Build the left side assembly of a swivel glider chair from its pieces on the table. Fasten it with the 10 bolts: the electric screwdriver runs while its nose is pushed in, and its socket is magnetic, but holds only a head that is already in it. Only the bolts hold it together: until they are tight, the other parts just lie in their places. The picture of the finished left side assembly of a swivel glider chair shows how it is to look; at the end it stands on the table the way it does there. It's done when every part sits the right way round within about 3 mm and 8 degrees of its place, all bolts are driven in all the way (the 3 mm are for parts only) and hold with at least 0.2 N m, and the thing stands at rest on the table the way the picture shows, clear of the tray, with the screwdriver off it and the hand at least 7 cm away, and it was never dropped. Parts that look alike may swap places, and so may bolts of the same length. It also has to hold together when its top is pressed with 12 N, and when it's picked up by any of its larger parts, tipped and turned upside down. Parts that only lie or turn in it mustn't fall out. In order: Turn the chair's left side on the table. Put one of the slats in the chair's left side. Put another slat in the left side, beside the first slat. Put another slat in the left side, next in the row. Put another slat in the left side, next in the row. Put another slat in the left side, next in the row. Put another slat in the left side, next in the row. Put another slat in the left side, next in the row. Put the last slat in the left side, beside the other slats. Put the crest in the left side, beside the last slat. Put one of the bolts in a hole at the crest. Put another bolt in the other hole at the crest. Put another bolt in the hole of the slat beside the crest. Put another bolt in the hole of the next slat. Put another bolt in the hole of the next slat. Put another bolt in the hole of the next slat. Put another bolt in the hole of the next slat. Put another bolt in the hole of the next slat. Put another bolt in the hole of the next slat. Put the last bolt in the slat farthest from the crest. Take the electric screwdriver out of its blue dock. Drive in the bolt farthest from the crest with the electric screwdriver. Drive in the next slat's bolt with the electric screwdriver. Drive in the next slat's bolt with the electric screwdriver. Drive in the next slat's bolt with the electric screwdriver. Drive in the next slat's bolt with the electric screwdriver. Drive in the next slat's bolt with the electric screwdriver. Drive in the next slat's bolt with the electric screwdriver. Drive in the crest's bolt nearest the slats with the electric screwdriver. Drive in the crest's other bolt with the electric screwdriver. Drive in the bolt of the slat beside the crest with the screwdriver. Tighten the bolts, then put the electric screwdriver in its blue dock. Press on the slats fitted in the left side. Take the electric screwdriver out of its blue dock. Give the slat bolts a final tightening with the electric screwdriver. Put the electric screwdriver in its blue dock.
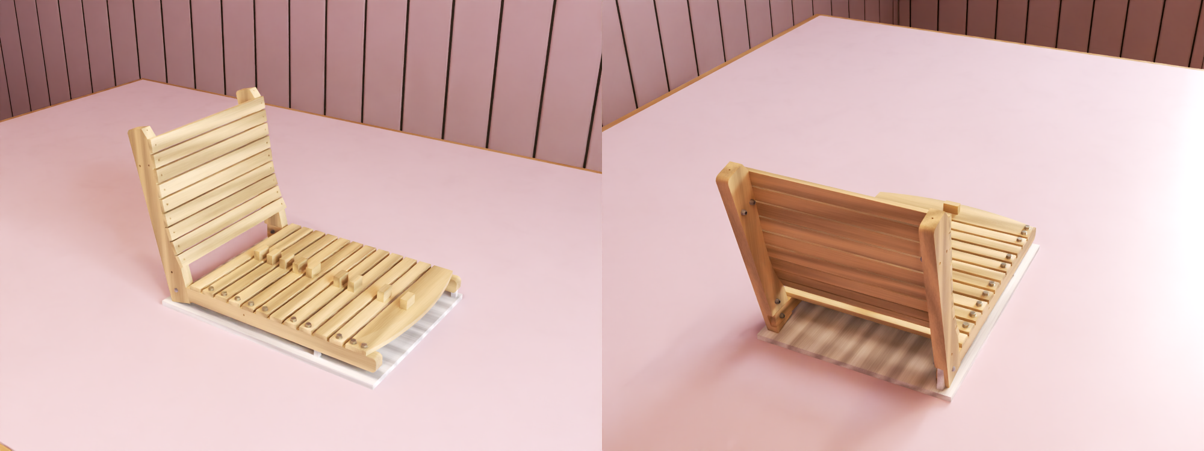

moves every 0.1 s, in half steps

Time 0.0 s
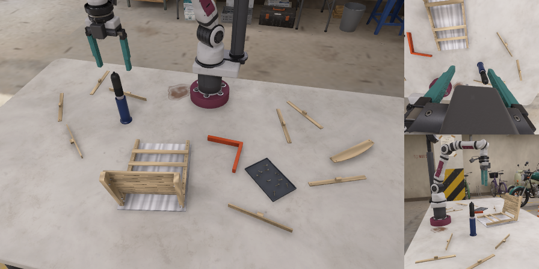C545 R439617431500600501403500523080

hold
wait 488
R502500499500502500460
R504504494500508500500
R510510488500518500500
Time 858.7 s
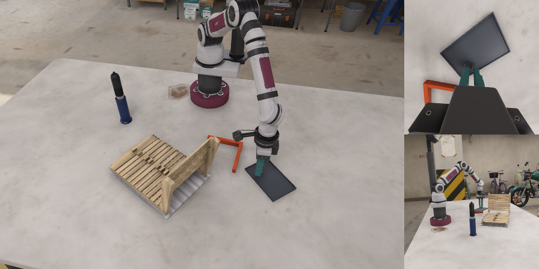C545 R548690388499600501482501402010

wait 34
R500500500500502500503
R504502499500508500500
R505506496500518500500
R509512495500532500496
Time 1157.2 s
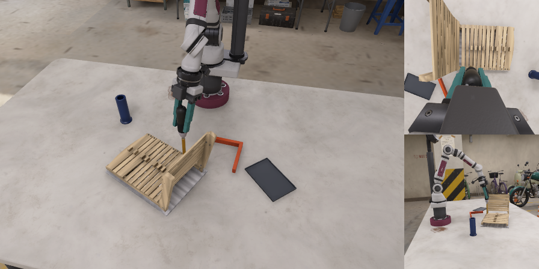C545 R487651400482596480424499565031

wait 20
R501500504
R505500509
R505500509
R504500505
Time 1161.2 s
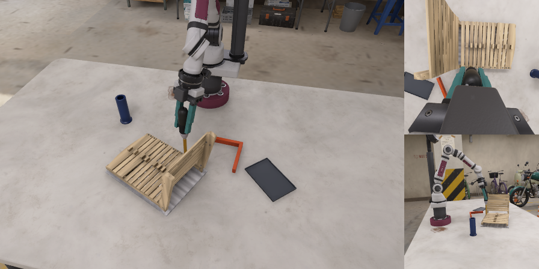C545 R488654402482596480424499565031

hold
hold
hold
hold
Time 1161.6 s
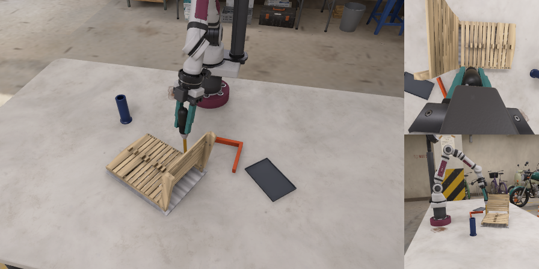C545 R488654402482596481424499565031

R498502494500500500500
R493496488501500497500
R481498479506500493500
R471502470512500487500
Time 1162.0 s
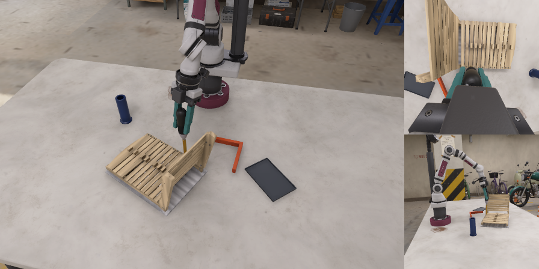C545 R486653400486598485424499565031

R467506464517500483500
R466510462519500482500
R473510468520500484500
R481510477518500486500
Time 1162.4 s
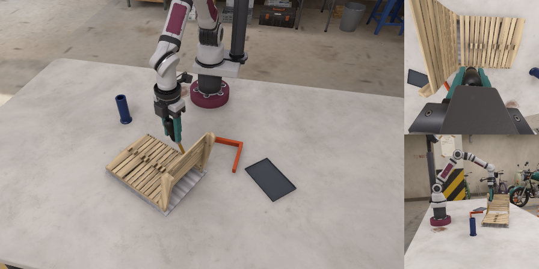C545 R481655394502600503424499565031

R491508487512500491500
R496502495505500496500
R499492498
R499482498498500501500
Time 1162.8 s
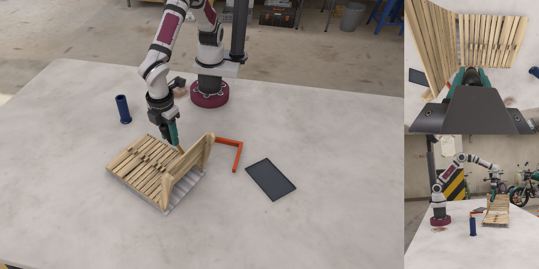C545 R479656392506599509424499565031

R502478499495500504500
R510478503491500505500
R521480509485500512500
R529482514479500519500
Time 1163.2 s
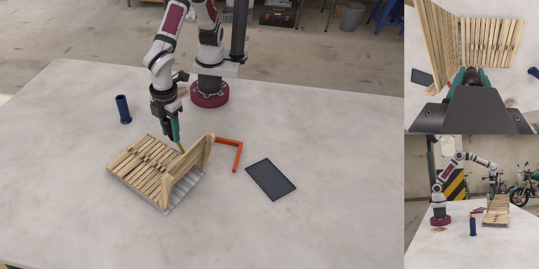C545 R481652393501600502424499565031

R534486517476500522500
R537490518474500523500
R532498518477500519500
R527504513483500513500
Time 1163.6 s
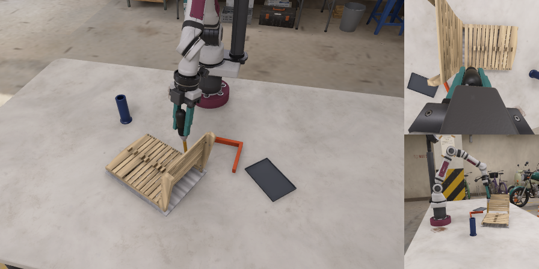C545 R488650396485598484424499565031

R516506509491500505500
hold
hold
hold
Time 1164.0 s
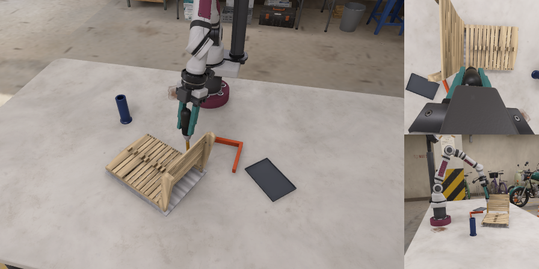C545 R490651397482596480424499565031

hold
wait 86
R504500505
R506500510
R506500510
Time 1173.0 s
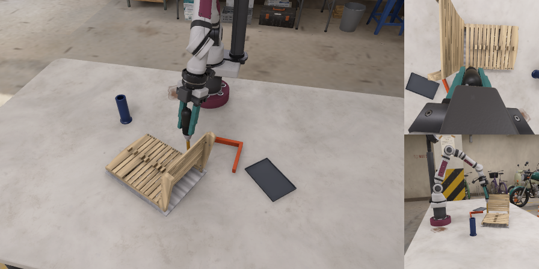C545 R491651398482596480424499565031

R502502506
R501504502
R500508500
R500510500
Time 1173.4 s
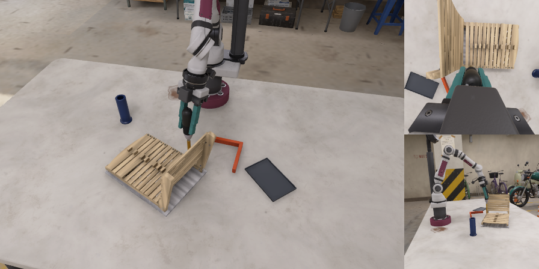C545 R491652399482597481424499565031

R500512500
R500512500
hold
hold
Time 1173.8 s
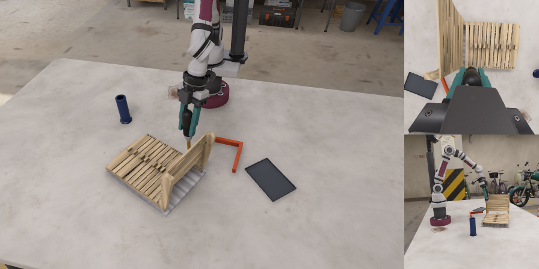C545 R491654399482596481424499565031

hold
R500506500
hold
R500508500
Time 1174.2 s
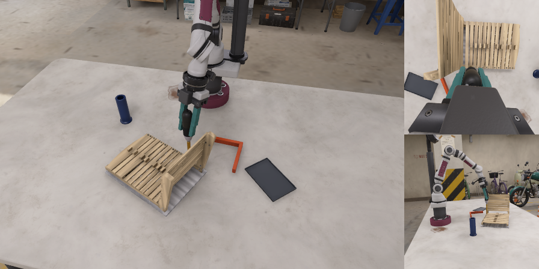C545 R491654399482596481424499565031

hold
hold
hold
hold
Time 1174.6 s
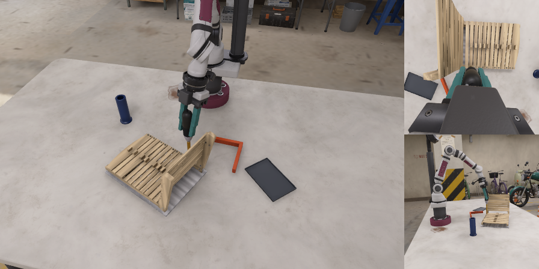C545 R491654399482596481424499565031

hold
hold
hold
hold
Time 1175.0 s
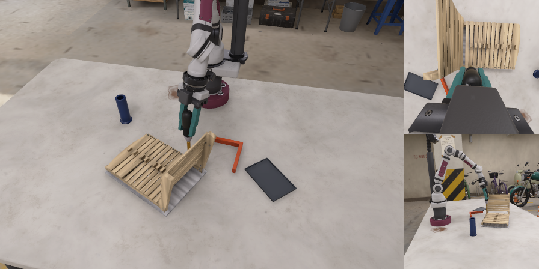C545 R491654399482596481424499565031

hold
R498502494
R493496488503500497500
R482500477508500493500
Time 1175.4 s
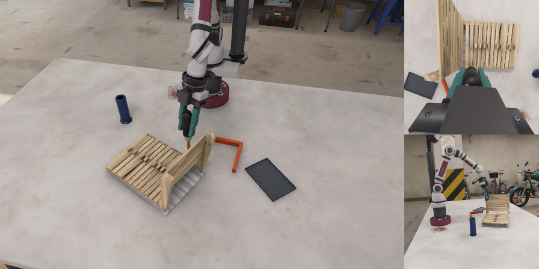C545 R490653398483597483424498565031

R473506470514500486500
R469510465519500482500
R469512463518500480500
R473512470517502483500
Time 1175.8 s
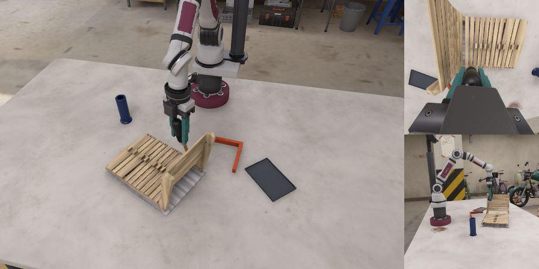C545 R485655392499600501424499565031

R481512477516502485500
R489506487509500490500
R495498493
R499488496
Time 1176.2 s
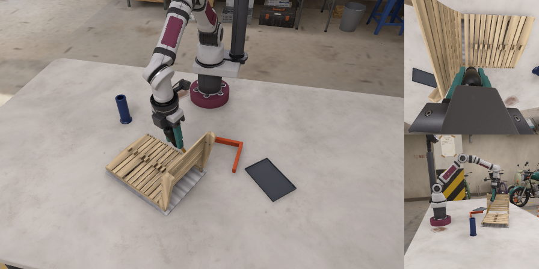C545 R483656389507599510424499565031

R499480498
R497480503499500503500
R495484508497500503500
R489486517493500505500
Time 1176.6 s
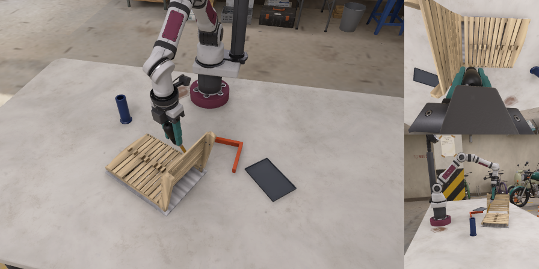C545 R482653390505600508424499565031

R485486527492500507500
R478488538489500511500
R475490546487500511500
R472492549486500514500
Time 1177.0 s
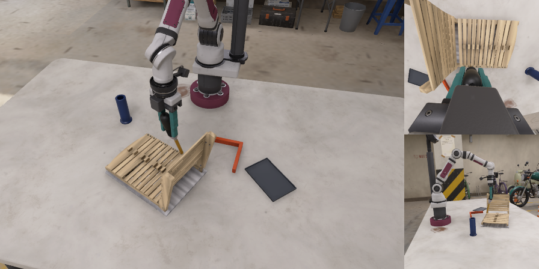C545 R478651397499600499424500565031

R470492550484500515500
R470494550484500515500
R470496550486500514500
R472500545488500513500
